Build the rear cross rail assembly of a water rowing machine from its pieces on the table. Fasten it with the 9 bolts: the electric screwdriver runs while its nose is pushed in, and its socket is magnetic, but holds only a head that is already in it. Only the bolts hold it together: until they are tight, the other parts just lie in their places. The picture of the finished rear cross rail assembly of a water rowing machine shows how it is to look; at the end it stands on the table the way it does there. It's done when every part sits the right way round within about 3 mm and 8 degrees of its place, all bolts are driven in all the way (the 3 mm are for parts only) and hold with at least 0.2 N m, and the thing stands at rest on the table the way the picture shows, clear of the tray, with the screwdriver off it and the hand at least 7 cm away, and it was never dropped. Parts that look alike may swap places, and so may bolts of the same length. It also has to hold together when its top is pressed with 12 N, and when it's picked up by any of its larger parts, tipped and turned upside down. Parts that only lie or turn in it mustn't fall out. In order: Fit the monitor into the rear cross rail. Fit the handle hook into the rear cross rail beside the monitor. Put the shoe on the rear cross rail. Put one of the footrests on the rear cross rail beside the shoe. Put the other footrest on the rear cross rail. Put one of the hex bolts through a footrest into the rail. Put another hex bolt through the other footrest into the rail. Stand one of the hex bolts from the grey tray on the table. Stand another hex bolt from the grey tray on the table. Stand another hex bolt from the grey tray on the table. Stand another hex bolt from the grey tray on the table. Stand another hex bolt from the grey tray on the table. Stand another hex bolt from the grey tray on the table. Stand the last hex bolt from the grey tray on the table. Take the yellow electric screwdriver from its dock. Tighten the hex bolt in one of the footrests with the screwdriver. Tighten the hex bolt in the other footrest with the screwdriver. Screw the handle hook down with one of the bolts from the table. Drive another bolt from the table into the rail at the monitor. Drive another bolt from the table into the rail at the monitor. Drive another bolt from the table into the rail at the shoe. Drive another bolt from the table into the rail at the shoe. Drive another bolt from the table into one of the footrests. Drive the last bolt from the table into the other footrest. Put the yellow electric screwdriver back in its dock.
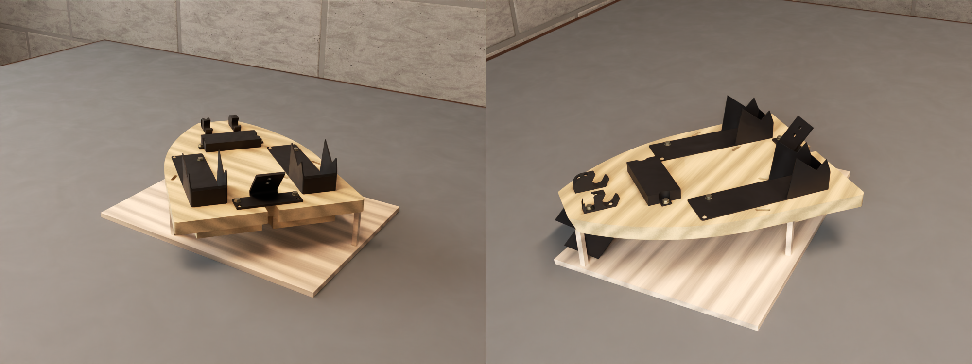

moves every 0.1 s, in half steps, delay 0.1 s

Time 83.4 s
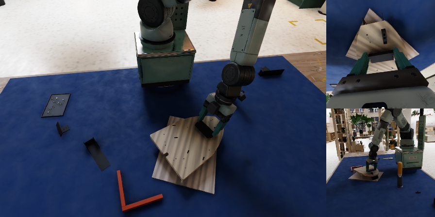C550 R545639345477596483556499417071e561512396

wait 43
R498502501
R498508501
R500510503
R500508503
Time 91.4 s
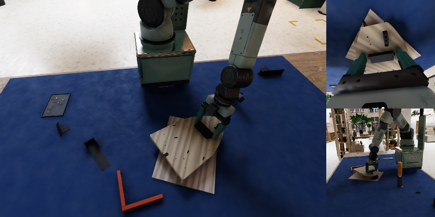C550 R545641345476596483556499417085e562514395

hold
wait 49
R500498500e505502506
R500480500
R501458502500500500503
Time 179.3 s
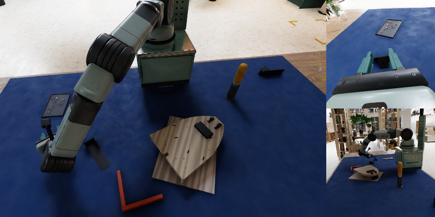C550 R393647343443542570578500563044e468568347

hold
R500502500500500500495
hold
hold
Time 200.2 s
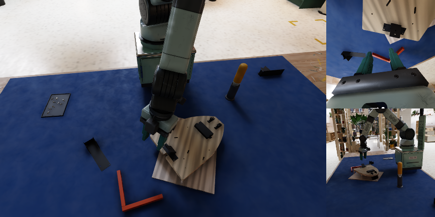C550 R486625319488599491591507458047e511500370

R405498506521444478500
R400500512517442479504
R403500516512442480500
R402500518506442485500
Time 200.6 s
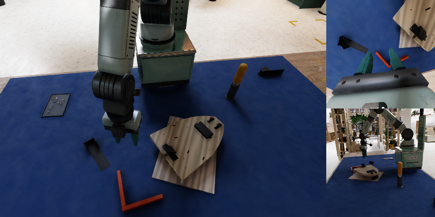C550 R468625321502600501600498495051e481501368

R403502523503442490500
R401508527499440496500
R403516528494440499500
R405528531494444505500
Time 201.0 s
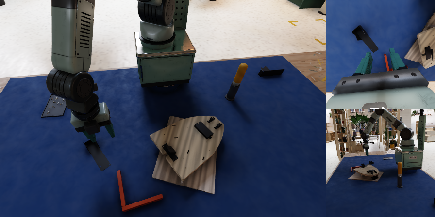C550 R447626326506600502592494538051e462504373

R417542530493450508504
R437562524495462509500
R461576518496476508500
R480574510497488505497
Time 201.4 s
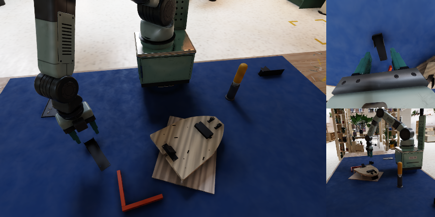C550 R433639332500600500577500563055e452512372

R494554502
R499528498
hold
hold
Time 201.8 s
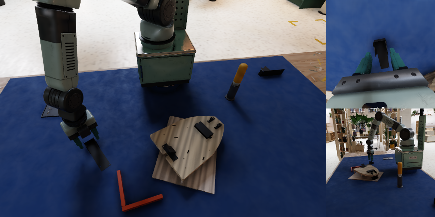C550 R432646332499600499576502564052e450517370

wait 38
R500502500
R503514500502500499500
R504528499503502498500
R504536499
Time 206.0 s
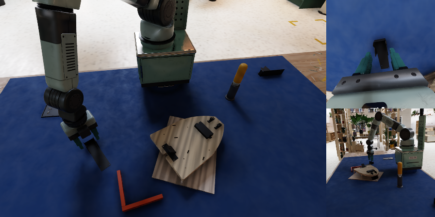C550 R433649332500600500577500564052e450519368

R502536499500500500460
R500524500500500500460
R500508500500500500460
R500502500500500500490
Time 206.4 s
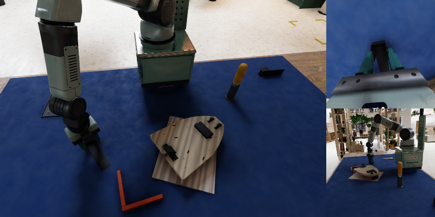C550 R433654332500600500577500564039e449523367

R500502500500500500490
R500502500500500500490
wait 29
R500488500
R500466500
R502438499500498500500
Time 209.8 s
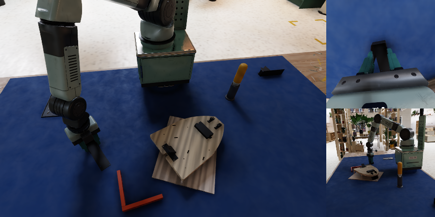C550 R433652332500600500577500564039e449520368

R504412499500496500500
R517404489500492500500
R532406480500484500500
R551422468500472500500
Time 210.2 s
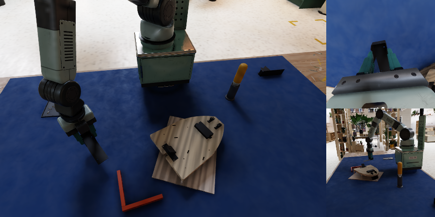C550 R437631329499600500573500569039e455507375

R571438457502462499500
R585460453502456499500
R594476454500454500500
R597490459500454500500
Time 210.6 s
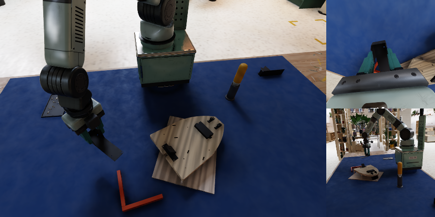C550 R451622321500600500552500586039e463502374

R600498462500452500500
R604500467499452498500
R605500471499452498500
R604500477500452500500
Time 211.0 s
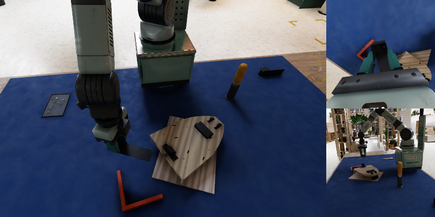C550 R473621314500600500520500598039e472503369

R609500483500452500500
R610500487500452500500
R608502491499452498500
R606506498499454498500
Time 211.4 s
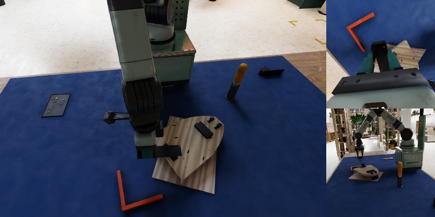C550 R499621310500600500480500598039e481505365

R606510503500454500500
R602524506500456500500
R593540508500460500500
R567550508499470498500
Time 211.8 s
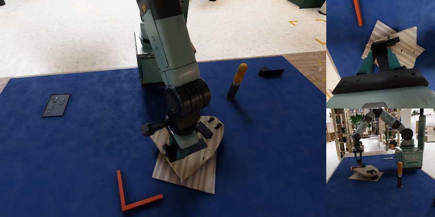C550 R518625311500600500452500588039e491509360

R533554507499484498500
R511544504
R503526500500500500500
R500510497
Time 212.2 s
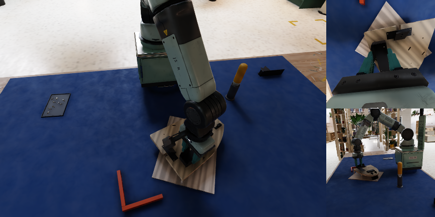C550 R525635312500600500443500582039e495515357

R499508498
hold
hold
hold
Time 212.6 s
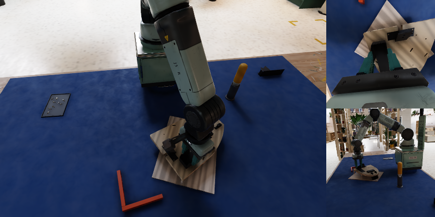C550 R525636312500600500443500582039e495516356

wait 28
R498502501
R498504501
R500506503
R500506503
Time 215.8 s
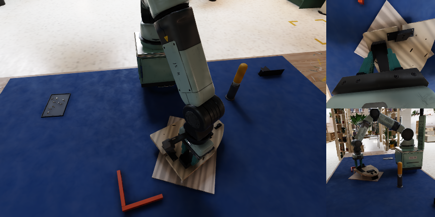C550 R525637312500600500443500582039e495516356

R498506501
hold
R500504500
hold
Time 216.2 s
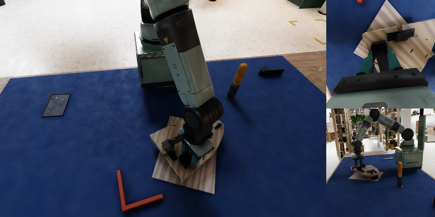C550 R525638312500600500443500582039e495516356

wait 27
R500502500500498500514
R500502500500498500513
hold
hold
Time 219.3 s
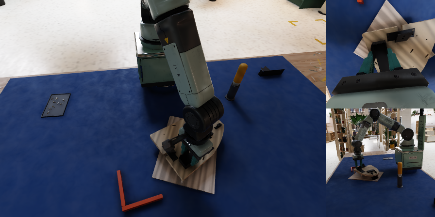C550 R525638313500600500443500582052e495516356

R500500500500500500500
R500498500
hold
hold
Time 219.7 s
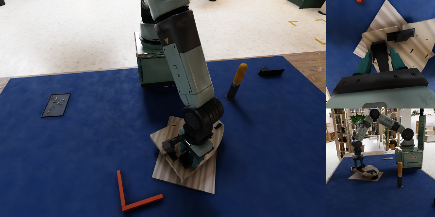C550 R525638313500600500443500582052e495516356

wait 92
R500496500
R500478500
R504460499500500500503
R530452502502502499500
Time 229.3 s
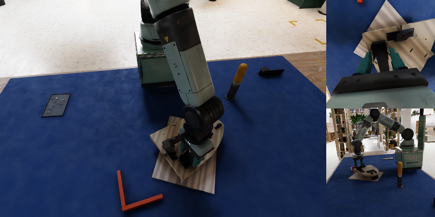C550 R525635312500600499443500582052e494514357

R559456504502504499496
R587470508503506498500
R604486510503506498491
R606496515503508498500
